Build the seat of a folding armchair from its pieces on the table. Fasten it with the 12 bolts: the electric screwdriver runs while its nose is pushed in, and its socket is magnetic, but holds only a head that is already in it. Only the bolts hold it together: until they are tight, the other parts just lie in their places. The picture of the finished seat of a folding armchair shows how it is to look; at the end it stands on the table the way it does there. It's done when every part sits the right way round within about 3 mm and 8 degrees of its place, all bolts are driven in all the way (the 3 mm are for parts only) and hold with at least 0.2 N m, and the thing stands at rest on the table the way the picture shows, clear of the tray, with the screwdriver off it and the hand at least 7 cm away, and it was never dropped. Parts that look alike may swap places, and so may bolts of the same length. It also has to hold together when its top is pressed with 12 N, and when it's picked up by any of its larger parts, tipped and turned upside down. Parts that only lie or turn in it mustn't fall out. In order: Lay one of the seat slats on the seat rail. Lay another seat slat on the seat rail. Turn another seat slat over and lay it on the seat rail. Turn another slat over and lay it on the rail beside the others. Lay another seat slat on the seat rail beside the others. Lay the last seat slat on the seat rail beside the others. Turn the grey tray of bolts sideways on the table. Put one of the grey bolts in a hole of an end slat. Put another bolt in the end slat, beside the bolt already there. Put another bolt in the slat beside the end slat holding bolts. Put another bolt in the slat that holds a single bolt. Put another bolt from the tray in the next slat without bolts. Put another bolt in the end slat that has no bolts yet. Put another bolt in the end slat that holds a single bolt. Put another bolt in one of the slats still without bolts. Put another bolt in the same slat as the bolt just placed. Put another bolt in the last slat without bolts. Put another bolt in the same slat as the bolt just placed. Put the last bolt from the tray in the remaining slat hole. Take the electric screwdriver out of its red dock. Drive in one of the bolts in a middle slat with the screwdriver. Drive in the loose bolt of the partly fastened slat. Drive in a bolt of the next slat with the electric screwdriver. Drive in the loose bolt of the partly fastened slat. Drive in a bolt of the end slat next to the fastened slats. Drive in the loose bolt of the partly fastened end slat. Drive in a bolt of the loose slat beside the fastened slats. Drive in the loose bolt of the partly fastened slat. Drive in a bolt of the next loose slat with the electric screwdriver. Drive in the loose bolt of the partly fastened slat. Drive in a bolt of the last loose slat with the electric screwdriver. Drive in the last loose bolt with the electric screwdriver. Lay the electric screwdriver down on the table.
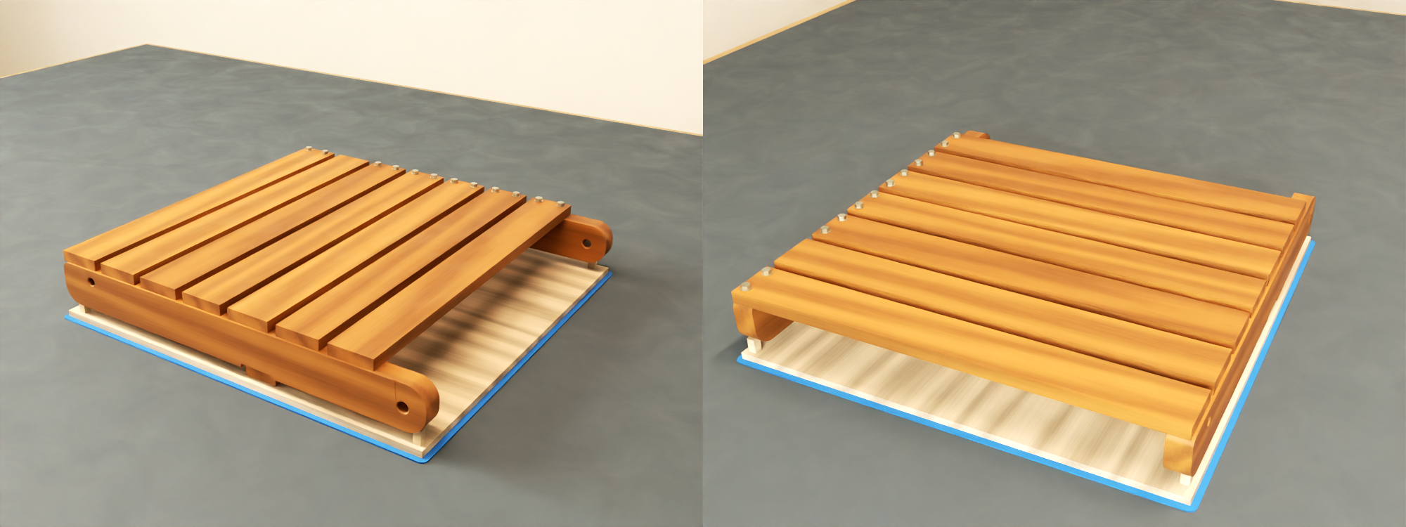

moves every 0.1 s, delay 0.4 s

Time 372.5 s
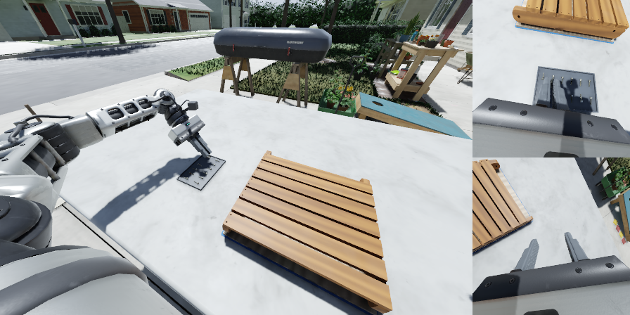C540 R609525301503579561566452558052e625523211 L479588356560572467447506416006e407548314 E528540

L524494497514504512500
L524494498513504512500
L525494498512504513500
L525494497512505513500
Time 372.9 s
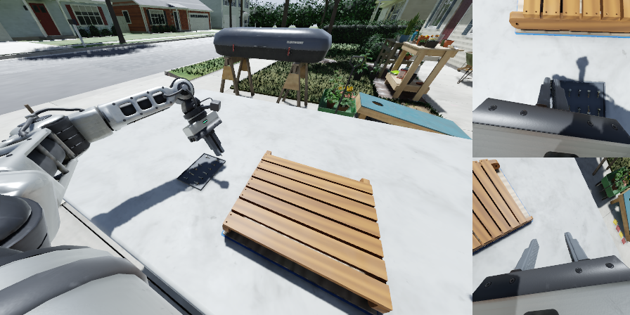C540 R609525301503579561566452558052e625523211 L490586355545587480440513421006e412546318 E528540

L524493497512505513500
L524492497512505514500
L524492497512505515500
L524492497511505515500
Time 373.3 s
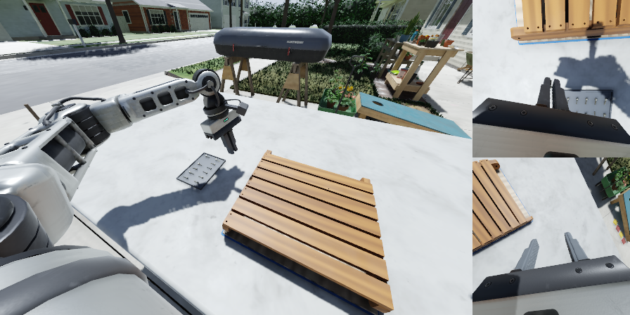C540 R609524301503579561566452558052e625523211 L501583354527596496433516427006e422543324 E528540

L524492497510505514500
L524492498510505514500e544484504
L523492498510504514500e543478501
Re500501500 L522493497510504514500e542476498
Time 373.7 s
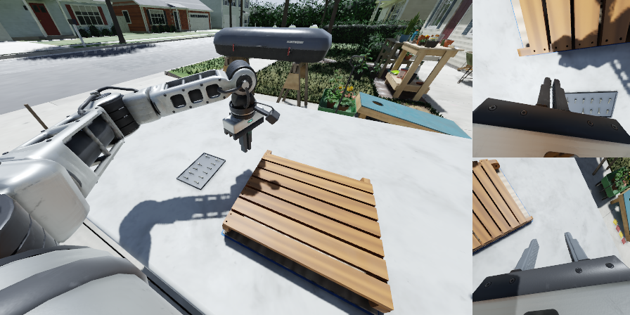C540 R609524301503579561566452558052e625523211 L511580352507599512425513436006e438540330 E528540

L517501497507504511500e532482496
L510512499504502506500e519491497
L504512500502501502500
hold
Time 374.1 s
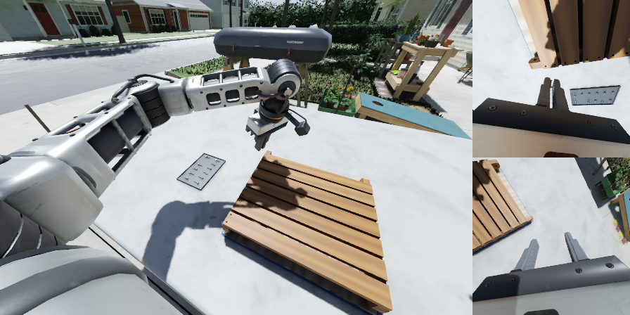C540 R609526301503579561566452558052e625523211 L521578351487596527418505442006e457534331 E528540

hold
hold
hold
hold
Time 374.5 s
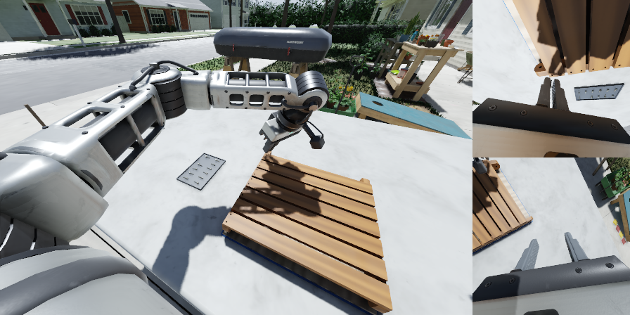C540 R609525301503579561566452558052e625523211 L526580351478591535416501445006e466528330 E528540

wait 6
L501500500
hold
hold
hold
hold
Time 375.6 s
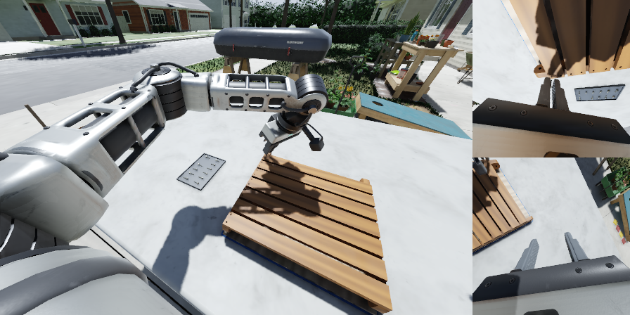C540 R609525301503579561566452558052e625523211 L526580351478591535416501446006e466529330 E528540

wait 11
L500501500
L500502499
L500503499
hold
L500502500
hold
